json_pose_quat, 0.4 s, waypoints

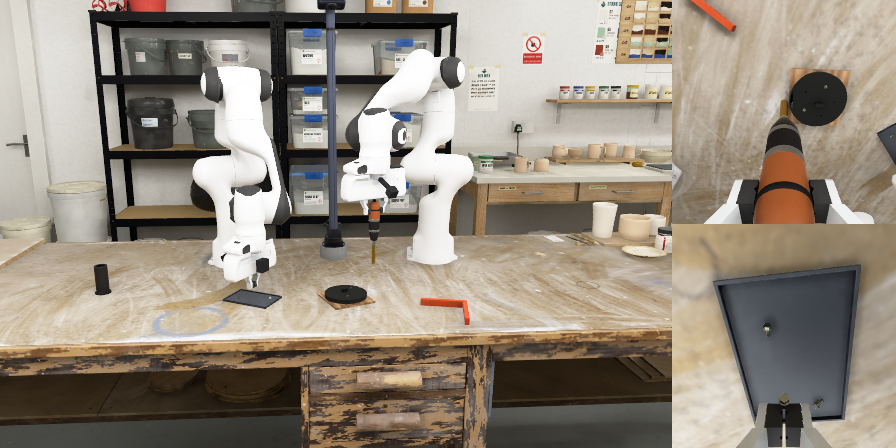R 435 -265 54, 0 0 -100, -83 56 0, 2. L 434 93 272, 0 0 -100, 41 -91 0, 32. Camera 2013 -114 618, -97 6 -24, 6 100 0
{"right": {"position": [0.435, -0.265, 0.054], "rotation": [0.002, -0.469, 0.883, 0.000], "gripper": 0.002}, "left": {"position": [0.434, 0.093, 0.272], "rotation": [0.002, -0.978, -0.209, -0.001], "gripper": 0.032}}

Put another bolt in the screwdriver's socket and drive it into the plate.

{"right": {"position": [0.439, -0.249, 0.062], "rotation": [-0.018, -0.269, 0.963, -0.005], "gripper": 0.000}, "left": {"position": [0.434, 0.093, 0.273], "rotation": [0.001, -0.978, -0.209, -0.002], "gripper": 0.000}}
